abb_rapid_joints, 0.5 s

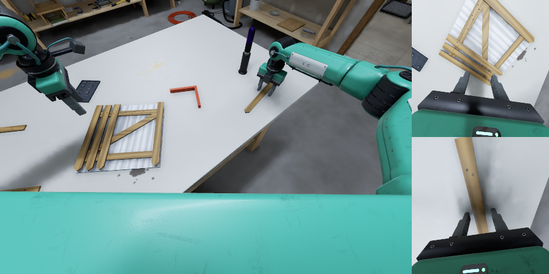R joints 79 34 -91 65 -95 79 70, 729 -282 12, 0 0 -100, -63 -78 0, 50. L joints 104 77 -96 121 -84 94 -15, 460 390 202, 0 0 -100, -87 -50 0, 50. Torso joints 556. Base. Camera 123 2 572, 52 0 -85, 1 -100 0
T_ROB_R: MoveAbsJ [79.1,33.8,-91.2,64.8,-95.0,79.4,70.4], vmax, fine, tool0;
T_ROB_R: g_MoveTo 49.9;
T_ROB_L: MoveAbsJ [103.7,76.6,-96.1,121.1,-83.7,94.3,-15.3], vmax, fine, tool0;
T_ROB_L: g_MoveTo 50.4;
Set_torso [556.4];
Set_base [0.0,0.0,0.0];

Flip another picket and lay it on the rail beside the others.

T_ROB_R: MoveAbsJ [79.1,33.7,-91.3,64.6,-95.0,79.4,70.3], vmax, fine, tool0;
T_ROB_R: g_MoveTo 31.9;
